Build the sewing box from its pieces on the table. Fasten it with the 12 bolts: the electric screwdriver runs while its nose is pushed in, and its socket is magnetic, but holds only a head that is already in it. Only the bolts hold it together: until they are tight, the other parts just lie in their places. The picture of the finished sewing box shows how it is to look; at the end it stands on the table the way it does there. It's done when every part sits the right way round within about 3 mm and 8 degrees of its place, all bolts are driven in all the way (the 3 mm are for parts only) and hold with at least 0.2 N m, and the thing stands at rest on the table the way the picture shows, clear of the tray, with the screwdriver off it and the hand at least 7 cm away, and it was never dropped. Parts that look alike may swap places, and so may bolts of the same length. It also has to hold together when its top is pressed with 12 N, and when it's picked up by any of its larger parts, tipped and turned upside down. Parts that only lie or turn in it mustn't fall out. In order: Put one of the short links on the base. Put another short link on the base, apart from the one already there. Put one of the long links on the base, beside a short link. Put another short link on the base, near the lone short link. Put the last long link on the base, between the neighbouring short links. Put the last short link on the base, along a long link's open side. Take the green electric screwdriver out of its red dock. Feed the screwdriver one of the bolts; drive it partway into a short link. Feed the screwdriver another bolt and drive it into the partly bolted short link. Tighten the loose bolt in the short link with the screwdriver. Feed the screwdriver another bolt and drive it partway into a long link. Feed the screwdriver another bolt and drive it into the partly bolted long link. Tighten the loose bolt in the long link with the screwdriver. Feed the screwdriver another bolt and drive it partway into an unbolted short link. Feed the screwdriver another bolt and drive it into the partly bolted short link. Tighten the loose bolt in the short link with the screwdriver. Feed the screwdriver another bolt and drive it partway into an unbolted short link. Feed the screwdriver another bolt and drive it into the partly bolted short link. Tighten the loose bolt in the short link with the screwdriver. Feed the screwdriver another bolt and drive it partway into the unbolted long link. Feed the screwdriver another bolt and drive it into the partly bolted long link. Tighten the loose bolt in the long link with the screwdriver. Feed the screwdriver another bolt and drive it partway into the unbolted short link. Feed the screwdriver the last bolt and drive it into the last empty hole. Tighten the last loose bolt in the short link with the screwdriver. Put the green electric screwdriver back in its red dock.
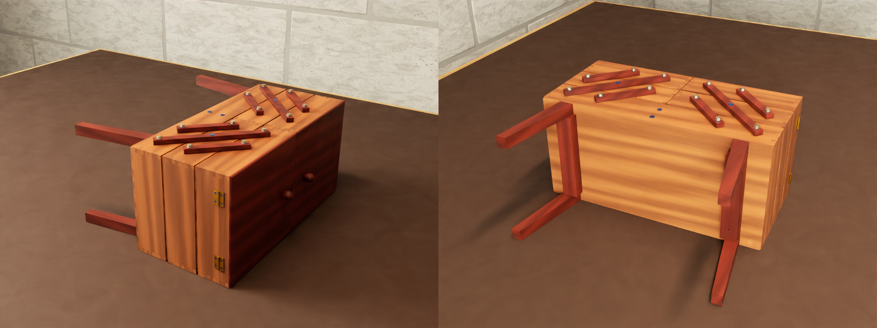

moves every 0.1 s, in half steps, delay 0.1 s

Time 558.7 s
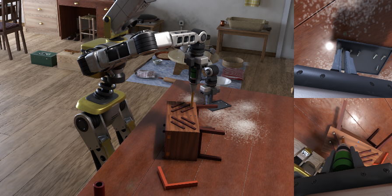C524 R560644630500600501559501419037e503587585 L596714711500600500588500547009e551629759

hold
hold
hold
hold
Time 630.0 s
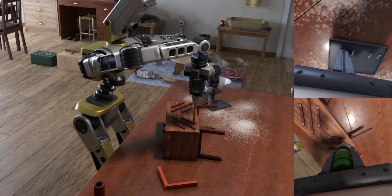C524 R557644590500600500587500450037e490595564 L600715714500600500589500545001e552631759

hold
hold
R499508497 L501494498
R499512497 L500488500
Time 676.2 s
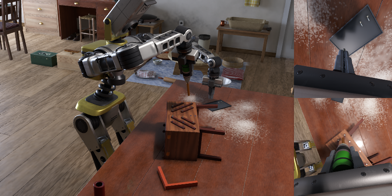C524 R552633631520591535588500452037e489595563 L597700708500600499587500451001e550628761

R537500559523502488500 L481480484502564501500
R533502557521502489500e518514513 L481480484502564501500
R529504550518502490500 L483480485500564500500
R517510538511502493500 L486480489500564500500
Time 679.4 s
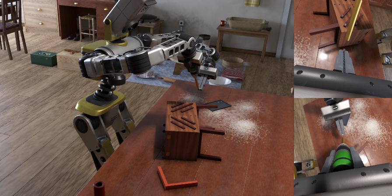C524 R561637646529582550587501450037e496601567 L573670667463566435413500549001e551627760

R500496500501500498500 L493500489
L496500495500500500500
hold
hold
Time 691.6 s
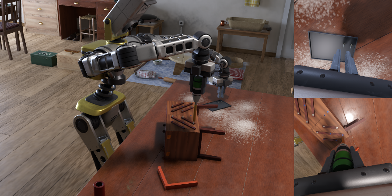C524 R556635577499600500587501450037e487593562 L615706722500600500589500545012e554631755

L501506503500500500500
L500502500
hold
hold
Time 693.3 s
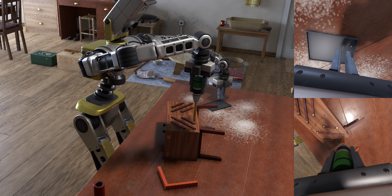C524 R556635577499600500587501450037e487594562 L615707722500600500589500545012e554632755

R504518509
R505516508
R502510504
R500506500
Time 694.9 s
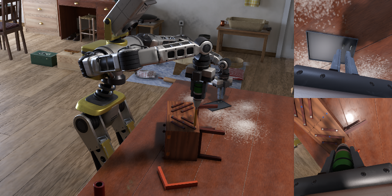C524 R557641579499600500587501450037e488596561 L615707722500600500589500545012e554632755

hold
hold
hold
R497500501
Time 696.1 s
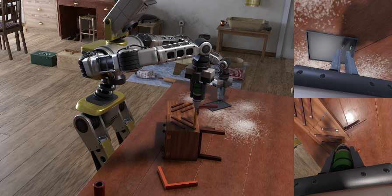C524 R557642579499600500587500450037e488597561 L615707722500600500589500545012e554632755

hold
hold
hold
hold
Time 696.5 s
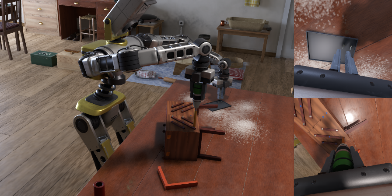C524 R557642579499600500587500450037e488597561 L615707722500600500589500545012e554632755

hold
hold
hold
hold
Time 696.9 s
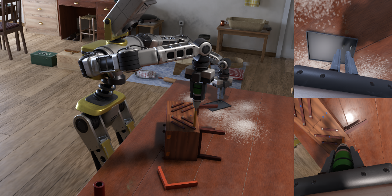C524 R557642579499600500587500450037e488597561 L615707722500600500589500545012e554632755

hold
hold
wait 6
R500500500 L500502500
R500504500 L500508500
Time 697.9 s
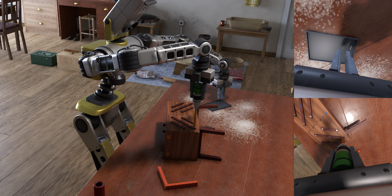C524 R557642579499600500587500450037e488597561 L615707722500600500589500545012e554632755

R499508502 L500516500500498500500
R499512502 L498526499500496500500
R500512500 L499532497500494500500
R500512500 L500526500
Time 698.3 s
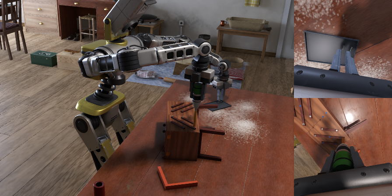C524 R557643579500600499587500450037e488597560 L615711722500600500588500547012e555633754

L501518503
L499512502
L500508500
hold
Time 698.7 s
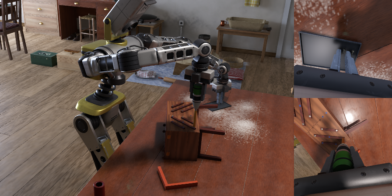C524 R557643579500600499587500450037e488597560 L615715723500600500588500548012e555634753

hold
L502500501500500500488
hold
hold
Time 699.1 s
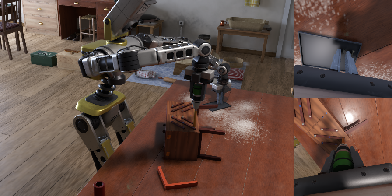C524 R557643579500600499587500450037e488597560 L615715723500600500588500548002e555635753

hold
hold
hold
hold
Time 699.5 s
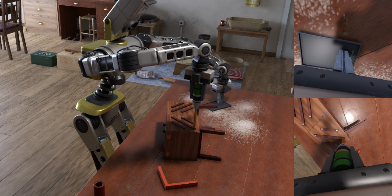C524 R557643579500600499587500450037e488597560 L615715723500600500588500548001e555635753

hold
hold
hold
hold
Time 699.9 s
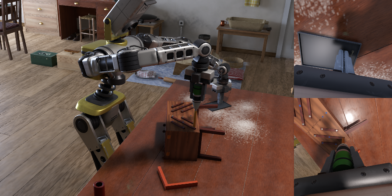C524 R557643579500600499587500450037e488597560 L615715723500600500588500548001e555635753

hold
hold
hold
hold
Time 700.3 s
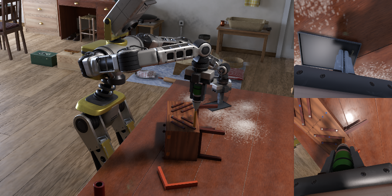C524 R557643579500600499587500450037e488597560 L615715723500600500588500548001e555635753

hold
hold
hold
hold
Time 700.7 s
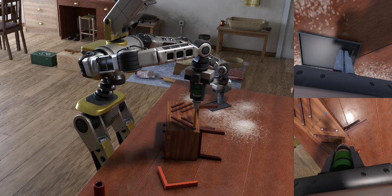C524 R557644579500600499587500450037e488597560 L615715723500600500588500548001e555635753

hold
hold
hold
hold
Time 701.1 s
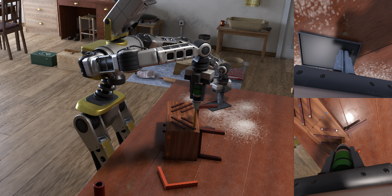C524 R557644579500600499587500450037e488597560 L615715723500600500588500548001e555635753

hold
R500510500 L499494497
R500514500 L500484496
L496474495500508500500
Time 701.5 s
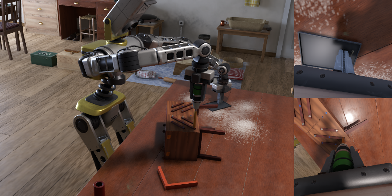C524 R557644579500600500587500450037e488597560 L615714722500600500588500548001e555634754

L491468492500520500500
L487470487500538500500
L482476480500550500500e498484508
L479480476500558500500
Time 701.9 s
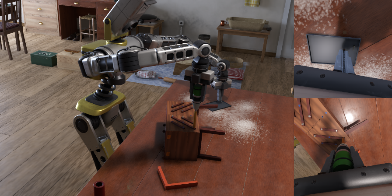C524 R557644579500600500587500450037e488597560 L613708720500600500596500529001e554631756

R500510500 L479478476500562500500
L477478477501564503500
L476478478502566501500
L477478479500566500500
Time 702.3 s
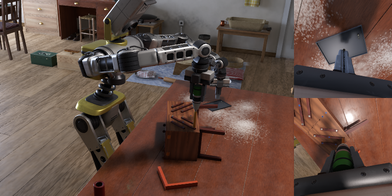C524 R557644579500600500587500450037e488597560 L608703715500600500599500483001e553629758

L477476479500564500500
R500510500 L476478478499564502500
L476478478500564500500
L476480481500564500500
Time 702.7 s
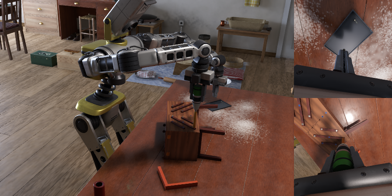C524 R557644579500600500587500450037e488597560 L603698711500600500579500439001e551628759

L479482481500564500500
L481482482502564501500
L480482483502562501500
L480482483499562502500
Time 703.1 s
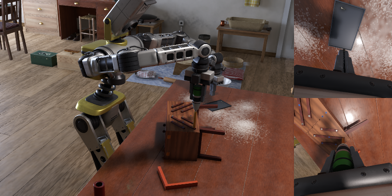C524 R557644579500600500587500451037e488597560 L598694707500600500542500409001e551627760

L481480484499564502500
L484478484500564500500
L485478482500564500500
L485480482500564500500
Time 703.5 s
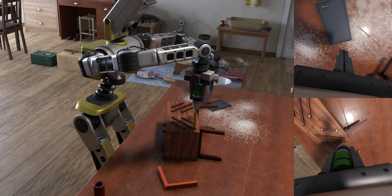C524 R557644579500600500587500450037e488598560 L594689703500600500496500400001e551626760

L484480484500564500500e504490498
L484480484500564500500
L486478485500564500500
L486478485502566501500
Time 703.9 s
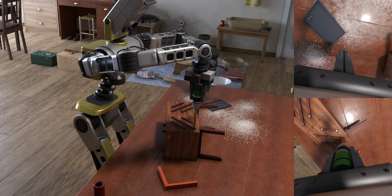C524 R557644579500600500587500450037e488598560 L591685700500600500450500414001e551625760

L485480482502566501500
L486480480500564500500
L488480481500562500500
L490482482500562500500
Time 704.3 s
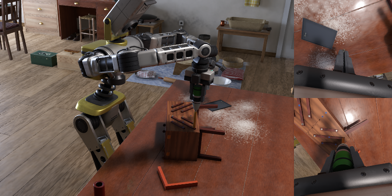C524 R557644579500600500587500450037e488598560 L588680696500600500415500447001e552625758

L491482480499562502500
L491482476495560501500
L490484471487558499500
L484486465472550500500
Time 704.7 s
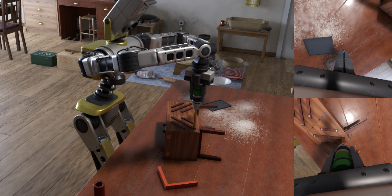C524 R557644579500600500587500450037e488598560 L585676691499600497401499490001e553624757

L480486460459540503500
L477486453451534508500
L477488449447534510500
L475490448448532513500
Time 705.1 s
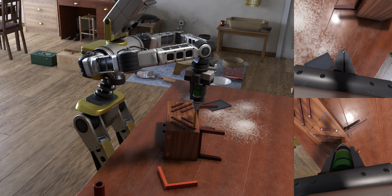C524 R557644579500600500587500450037e488598560 L581673682492594468402498521001e549625762

L474490450449532516500
L475488452452530518500
L477490456458526519500e512508488
L480494463470520515500
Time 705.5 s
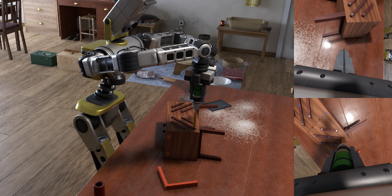C524 R557644579500600500587500450037e488598560 L575670671471575440410499543001e549626762

L485496470482512508500
L487500478
L493500489497502501500
hold
